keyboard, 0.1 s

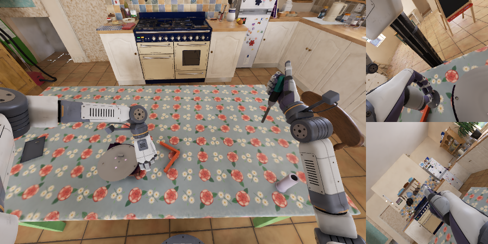R 292 263 465, -75 -9 66, 66 -15 73, 0, tips 65 95 79, 22 48 78, 5 45 76, -11 42 73, -29 43 71. L -159 564 282, 0 100 0, -33 0 94, 3, tips 16 -39 123, 23 -58 125, 7 -58 124, -10 -43 56, -22 -42 51. Base. Camera 1444, 0 73 68, 100 0 0

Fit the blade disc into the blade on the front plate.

L> a21 r1 w4 e3 x3
